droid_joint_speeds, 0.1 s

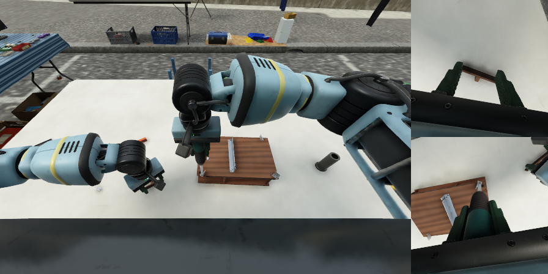R joints 108 10 -85 104 -91 96 93, 392 17 245, 1 -3 -100, 0 100 -3, 32. L joints 89 49 -99 122 64 -77 118, 360 198 58, 0 0 -100, -64 77 0, 56. Torso joints 460. Base. Camera 156 0 610, 62 0 -78, 0 -100 0

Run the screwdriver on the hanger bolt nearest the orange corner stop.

[0.00, 0.00, 0.00, 0.00, 0.00, 0.00, 0.00, 1.00, 0.00, 0.00, 0.00, 0.00, 0.00, 0.00, 0.00, 0.49, 0.000, 0.000, 0.000, 0.00]
